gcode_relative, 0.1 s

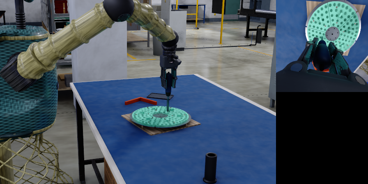R 753 -25 183, 1 2 -100, -99 -15 -1, 34. Base. Camera 370 -1765 646, 12 95 -27, 99 -13 0

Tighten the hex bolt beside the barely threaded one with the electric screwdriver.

G91 G1 X0.0 Y0.0 Z0.0 A0.0 B0.0 C0.0 S24.0
